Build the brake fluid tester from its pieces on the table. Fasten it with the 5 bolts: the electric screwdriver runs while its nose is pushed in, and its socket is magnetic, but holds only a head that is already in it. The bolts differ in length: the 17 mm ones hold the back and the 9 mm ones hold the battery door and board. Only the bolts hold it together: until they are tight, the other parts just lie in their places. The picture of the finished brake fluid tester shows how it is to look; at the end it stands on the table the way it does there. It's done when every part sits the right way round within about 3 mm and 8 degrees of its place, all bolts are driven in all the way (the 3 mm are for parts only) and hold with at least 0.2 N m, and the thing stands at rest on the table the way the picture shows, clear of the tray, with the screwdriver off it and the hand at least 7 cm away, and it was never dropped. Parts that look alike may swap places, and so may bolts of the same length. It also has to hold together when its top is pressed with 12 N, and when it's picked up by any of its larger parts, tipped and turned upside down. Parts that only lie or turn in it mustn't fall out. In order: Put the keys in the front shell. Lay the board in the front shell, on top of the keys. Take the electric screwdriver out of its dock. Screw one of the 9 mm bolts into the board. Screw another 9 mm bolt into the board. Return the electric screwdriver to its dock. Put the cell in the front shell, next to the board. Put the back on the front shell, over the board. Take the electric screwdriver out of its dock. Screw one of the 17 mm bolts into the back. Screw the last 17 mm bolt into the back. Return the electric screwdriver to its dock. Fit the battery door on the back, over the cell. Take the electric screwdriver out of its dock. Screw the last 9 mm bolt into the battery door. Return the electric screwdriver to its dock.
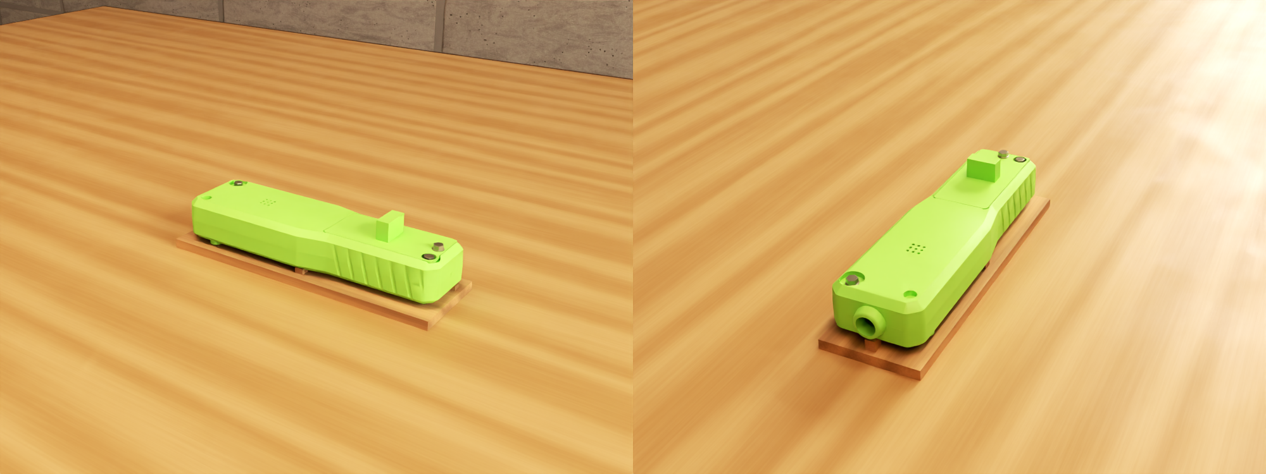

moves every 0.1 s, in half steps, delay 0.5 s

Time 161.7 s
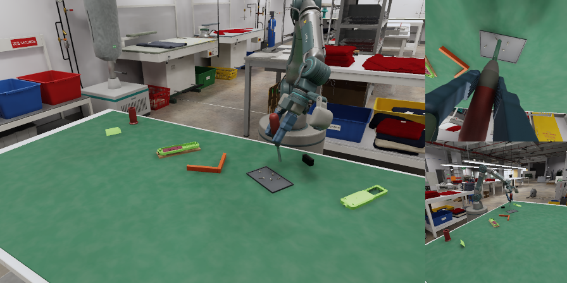C525 R550605476450583476543501410031e592502572

R504516502
R500504504
hold
hold
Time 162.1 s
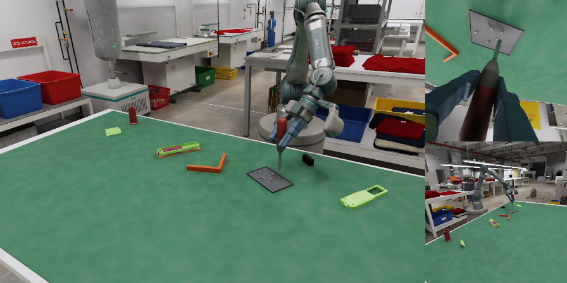C525 R552609469443573463555501416031e594504568

hold
hold
hold
hold
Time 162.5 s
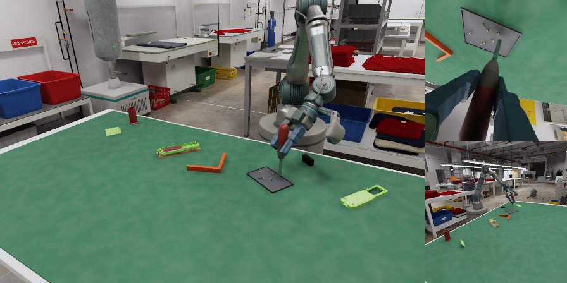C525 R553612469442572461556501417031e594504567

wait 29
R497498503
R492500503
R489500506
R489500506
R489500506
R490502504
R490502504
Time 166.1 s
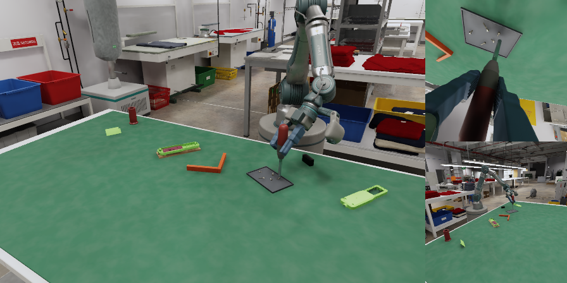C525 R552613469442572461556501417031e594504566

R491502505
R490502504
R490502502
R491502501
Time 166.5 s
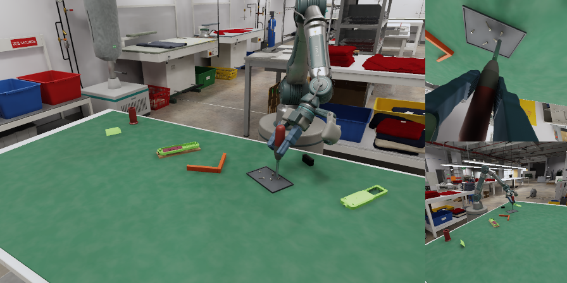C525 R550613470442572461556501417031e593504566

R493502501
R495502502
R497502501
R497500501
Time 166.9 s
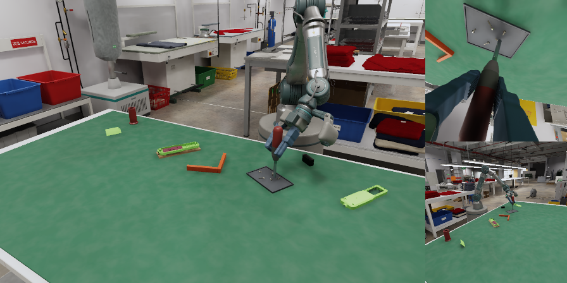C525 R548615470442572461556501417031e592505565

R501496503
hold
hold
hold
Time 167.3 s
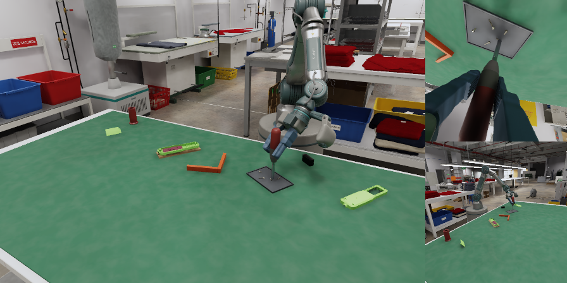C525 R547616470442572461556501417031e592505564

hold
hold
hold
hold
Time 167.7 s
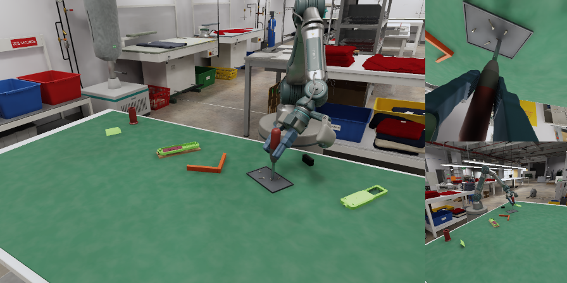C525 R547616470442572462556501417031e592505564

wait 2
R499500502
R497502507500502500500
R494502519500506500500
R490502533500510500500
R486498544500514500500
R485498546500516500500
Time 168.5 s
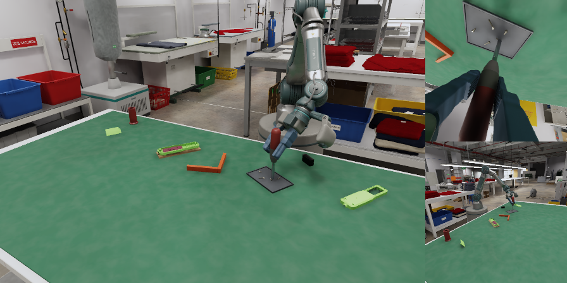C525 R547616470442572461556501417031e592505564

R489498547500516500500
R497498549500516500500
R503498549502516501500
R507498546502514501500
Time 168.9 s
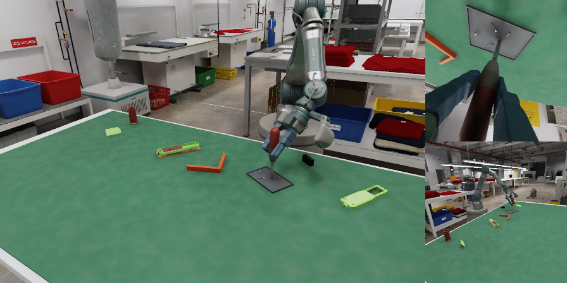C525 R546616474440572464552501415031e592504566

R507498540500512500500
R504498532500510500500
R501498524
R499500517
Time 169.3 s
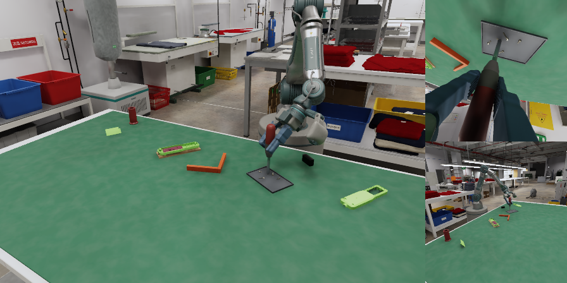C525 R544616483437572471542500409031e592503570

hold
hold
R500500504
hold
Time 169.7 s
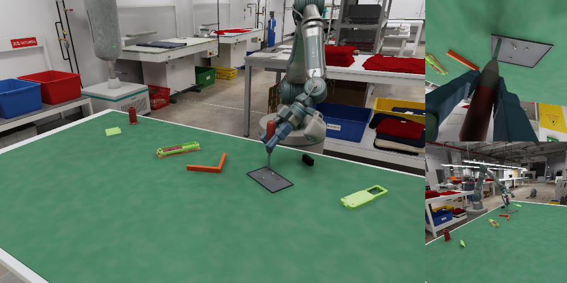C525 R545616490434571476535500406031e593502572

hold
hold
R501498503
R502490501503498497500
R501486498507494494500
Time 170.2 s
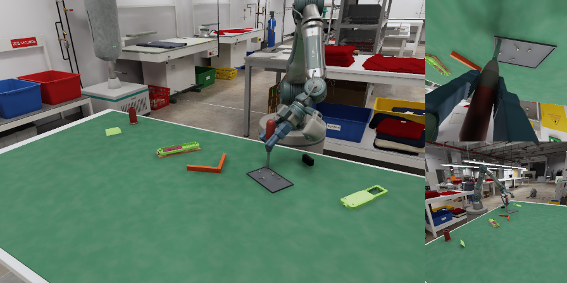C525 R545616491434571475535500406031e593502573

R497488492511488489500
R493498486514482487500
R493504482518476484500
R491504479520474483500
R494504478522474483500
R497506477523474486500
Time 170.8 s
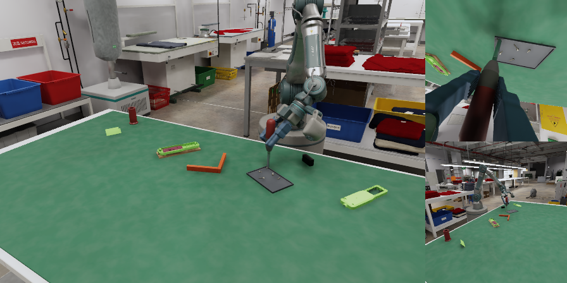C525 R545615491436573476537502407031e592501574

R500508474525474487500
R503510473527474488500
R505512472527474488500
R509512473526472489500
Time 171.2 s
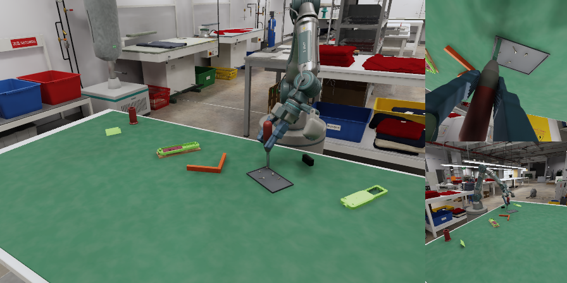C525 R544616487449583477552509415031e589502573

R510512476527474492500
R511514479529474493500
R513516479530476495500
R514516482529476497500
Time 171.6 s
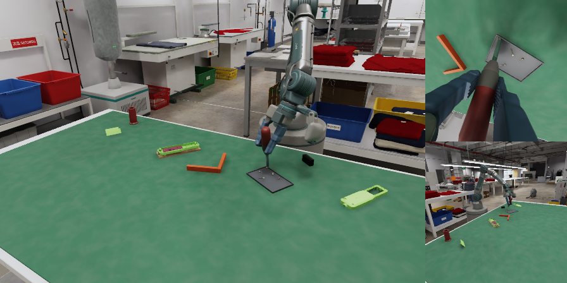C525 R544619481461591485568518429031e586505565

R518516484530476500500
R519518486530476500500
R519520486532476502500
R521522487531478504500
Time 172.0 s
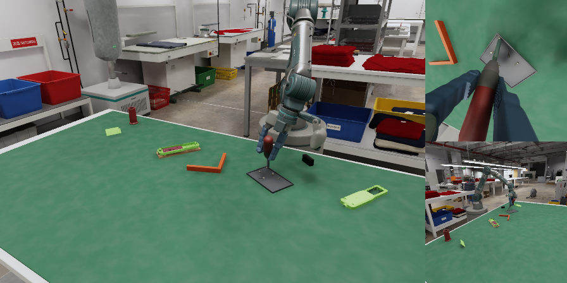C525 R546622476468595497581526447031e584511554

R520522489528480505500
R520520493526482506500
R515516500521484507500
R512512503515488506500
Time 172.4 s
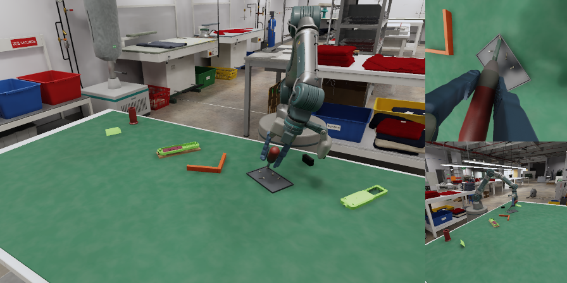C525 R549627472468594512588534468031e585518543

R503512503509492504500
R501508503
R499504502
hold
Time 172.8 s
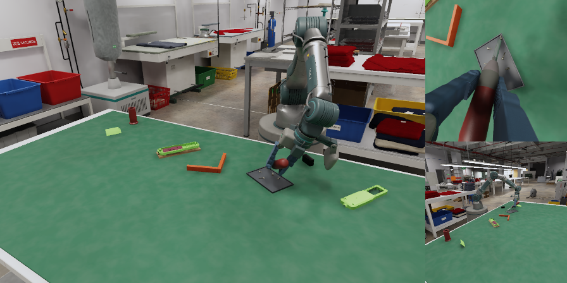C525 R553632469462589526590542488031e588526534

hold
hold
hold
hold
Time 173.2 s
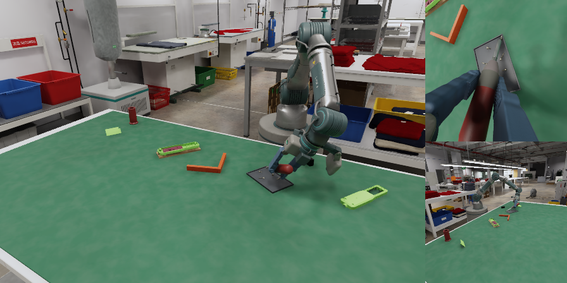C525 R554635470458586529589545495031e589528531

R501496503
R501498503
hold
R499500502
hold
R499500502
R499498502
R499500502
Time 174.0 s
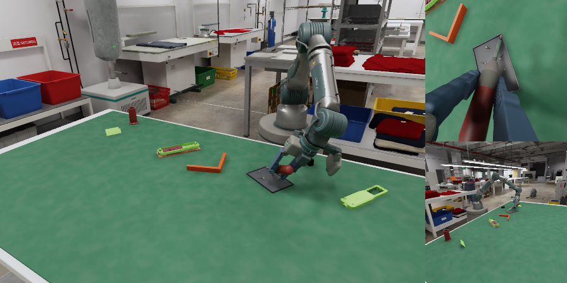C525 R554635470458586529589545495031e589528531

hold
R501500503
R501502503
R499496502500500500500
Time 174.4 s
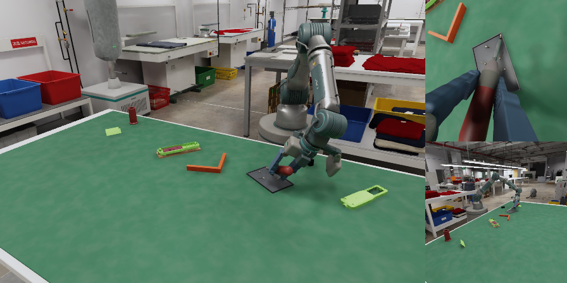C525 R554636470458586529589545495031e589529531

hold
hold
hold
hold
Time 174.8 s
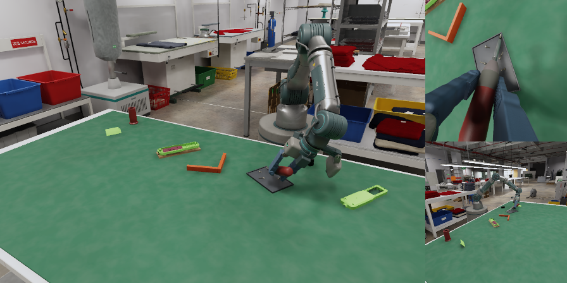C525 R554636470458586530589545496031e589529530

hold
hold
hold
hold
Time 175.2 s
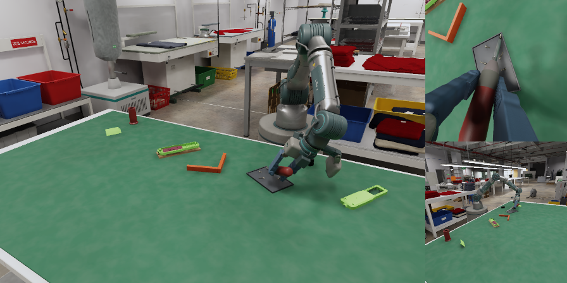C525 R554636470458586530589545495031e589529531

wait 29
R502494505
R503490508499498502500
R504490510
R502492510500498500500
R500496511
R496496509
R496496509
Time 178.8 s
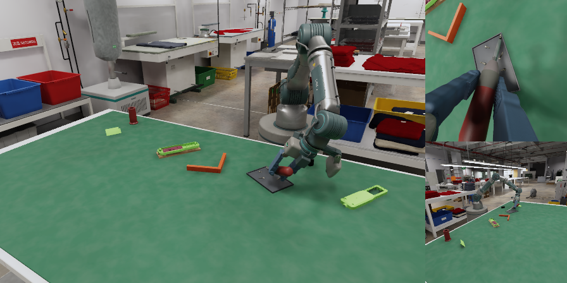C525 R554636470458586529589545496031e589528531

R499498508
R501498507500496494500
R506498507504490480500
R508496508505486467500
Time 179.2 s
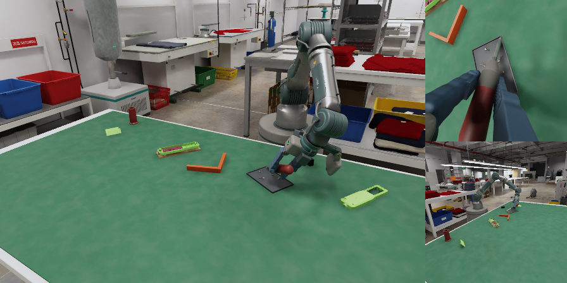C525 R555635472457586529589545497031e589527532

R510494507507484464500
R510492508508484464500
R510492508508482466500
R508490508508484464500
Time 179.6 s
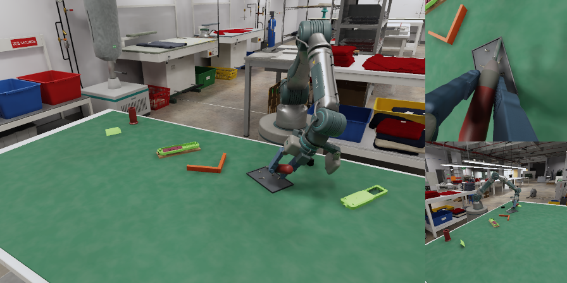C525 R555635472461588528591541500031e588526533

R506490507508484464500
R504492506508484464500
R504494506508482466500
R506492507508482466500
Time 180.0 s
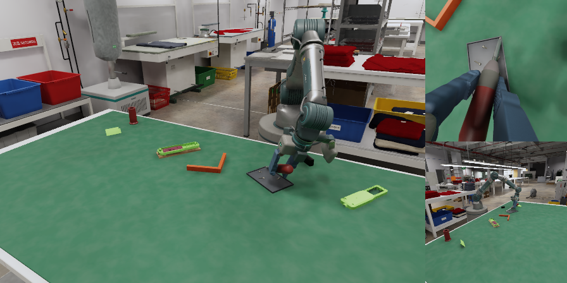C525 R557635473479594529598517514031e584525535

R505492509508482466500
R503492508508484464500
R501490507508484464500
R503490508508484466500
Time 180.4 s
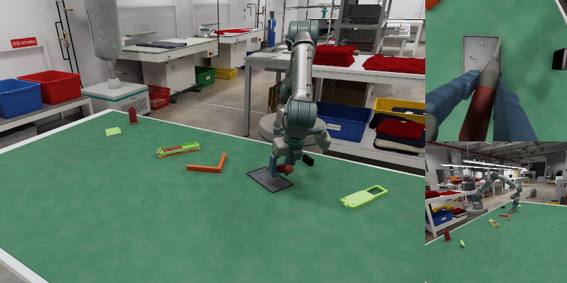C525 R558634474499594533596492526031e578527534

R503490508508484466500
R503490508508482466500
R501492507508482466500
R500490506505488472500
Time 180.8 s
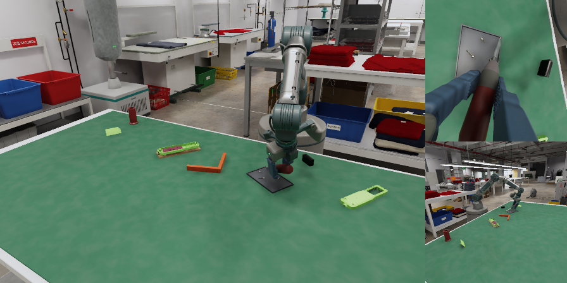C525 R559632475517590539587467537031e573532531

R498490506
R499492502501500498500
R500492496498502506500
R501494492495506511500
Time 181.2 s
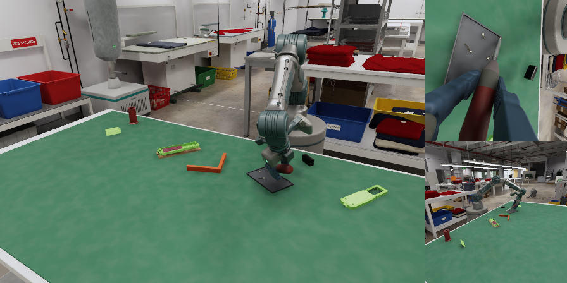C525 R559631475532582547571446545031e568539527

R499494493490512519500
R497496497486516527500
R497496497487518531500
R496498494489518532500
